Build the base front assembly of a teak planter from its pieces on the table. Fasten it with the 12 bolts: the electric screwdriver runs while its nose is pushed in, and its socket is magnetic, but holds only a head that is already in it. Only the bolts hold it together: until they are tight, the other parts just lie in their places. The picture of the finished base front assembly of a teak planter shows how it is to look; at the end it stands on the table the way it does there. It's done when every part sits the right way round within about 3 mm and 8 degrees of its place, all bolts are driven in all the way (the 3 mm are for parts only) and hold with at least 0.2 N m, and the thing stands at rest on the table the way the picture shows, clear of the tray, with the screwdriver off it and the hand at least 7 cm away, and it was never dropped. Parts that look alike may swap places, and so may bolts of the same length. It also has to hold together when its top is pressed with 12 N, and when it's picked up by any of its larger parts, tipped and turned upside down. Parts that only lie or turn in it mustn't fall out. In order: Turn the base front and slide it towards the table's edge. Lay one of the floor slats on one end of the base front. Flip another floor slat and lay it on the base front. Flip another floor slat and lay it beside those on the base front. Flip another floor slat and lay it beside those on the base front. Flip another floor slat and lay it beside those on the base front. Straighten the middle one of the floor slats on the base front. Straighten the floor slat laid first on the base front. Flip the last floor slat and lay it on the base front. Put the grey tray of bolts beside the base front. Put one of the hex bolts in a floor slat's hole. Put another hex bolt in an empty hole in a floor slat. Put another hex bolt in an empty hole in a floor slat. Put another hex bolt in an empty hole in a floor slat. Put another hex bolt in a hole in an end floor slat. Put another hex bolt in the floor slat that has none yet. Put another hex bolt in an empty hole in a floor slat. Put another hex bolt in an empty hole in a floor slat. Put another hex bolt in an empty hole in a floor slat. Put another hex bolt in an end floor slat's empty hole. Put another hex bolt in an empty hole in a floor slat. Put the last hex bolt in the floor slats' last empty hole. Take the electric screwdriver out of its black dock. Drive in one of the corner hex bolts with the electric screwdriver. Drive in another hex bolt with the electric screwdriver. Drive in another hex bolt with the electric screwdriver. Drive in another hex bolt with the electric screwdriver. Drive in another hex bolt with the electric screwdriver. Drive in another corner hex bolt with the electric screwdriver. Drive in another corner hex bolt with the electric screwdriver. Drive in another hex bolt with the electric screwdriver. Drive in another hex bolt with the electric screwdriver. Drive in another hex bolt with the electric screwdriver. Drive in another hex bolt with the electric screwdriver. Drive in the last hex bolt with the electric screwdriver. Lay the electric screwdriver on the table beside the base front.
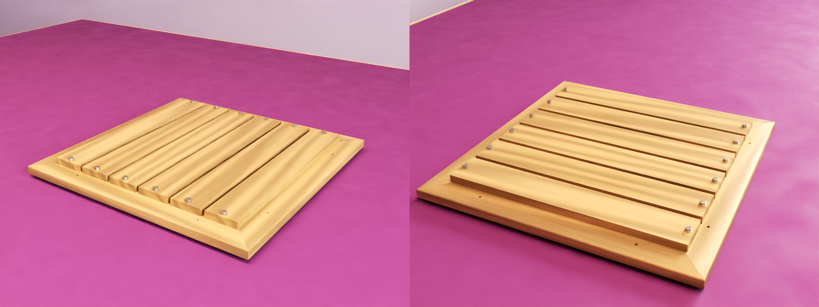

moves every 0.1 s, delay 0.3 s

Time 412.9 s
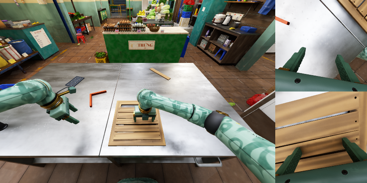C544 R507635318501600501600499501097e573585290 L414612312518598512551501414072e362549247 E499545

R500501498
R500501498
R500501497
hold
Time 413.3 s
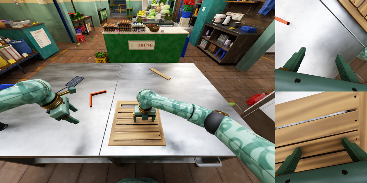C544 R507635318501600501600499501097e572585290 L414612312518598512551501414072e362549247 E499545

hold
R501500500
hold
R500501501
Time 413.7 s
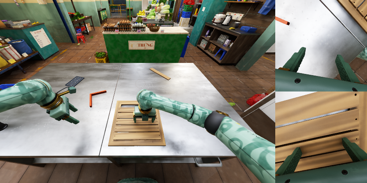C544 R507636317501600501600499500097e573585290 L414612312518598512551501414072e362549247 E499545

hold
hold
R499501500
hold
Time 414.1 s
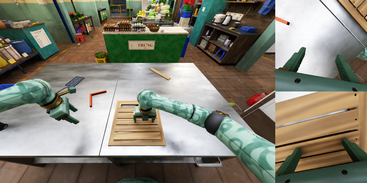C544 R507636318501600500600499501097e573585290 L414612312518598512551501414072e362549247 E499545

R500501499
hold
hold
hold
R501501500
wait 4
Re509455524
hold
hold
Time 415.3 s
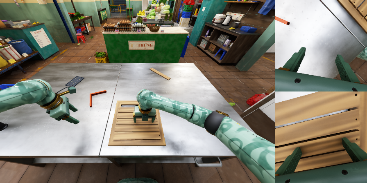C544 R507636317501600501600499501097e573585290 L414612312518598512551501414072e362549247 E499545

R501499498 L500500500
R501496498
R501489499
R501481500
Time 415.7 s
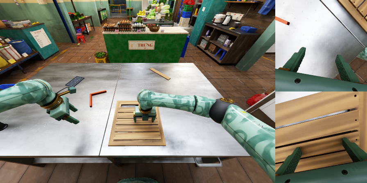C544 R507636318501600501600499500097e575573296 L414612312518598512551501414072e362549247 E499545

R501477500
R502476500501499500500
R508479500501496501475
R519484500501491501500
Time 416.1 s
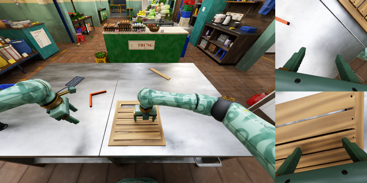C544 R508630317501600501600499501097e576569298 L414612312518598512551501414072e362549247 E499545

R531488499501487502500
R542491497502482503500
R547492496502480503500e546502475
R546493497503480502500
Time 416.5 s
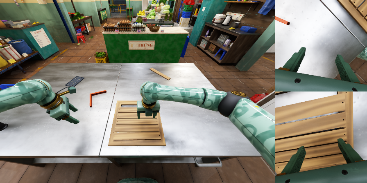C544 R512623318500600502600500507072e581566298 L414612312518598512551501414072e362549247 E499545

R545493497503479502500
R546492496503479502500
R548491495503479502500
R547492494504480502500
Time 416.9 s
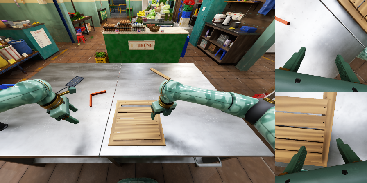C544 R530619317494600505594504534072e600566288 L414612312518598512551501414072e362549247 E499545

R545493494504480502500
R545492496504480502500
R544492498504481501500
R544492498505481501500
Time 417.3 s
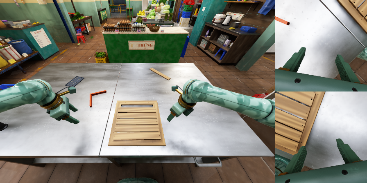C544 R551616316488599508577504564072e620561269 L414612312518598512551501414072e362549247 E499545

R538493498505484501500
R526495499503489501500
R514498500501494500500
hold
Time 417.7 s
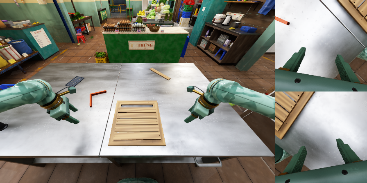C544 R570612315482598510556501583072e629555255 L414612312518598512551501414072e362549247 E499545

R501500500
hold
hold
hold
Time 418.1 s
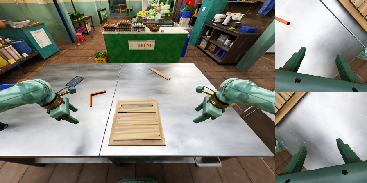C544 R575612315481598511549500587072e630553252 L414612312518598512551501414072e362549247 E499545

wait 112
R494500498500502500500
R486500497499506500500
R474501493497512499500
R463503490495517498500
R458504489495520498500
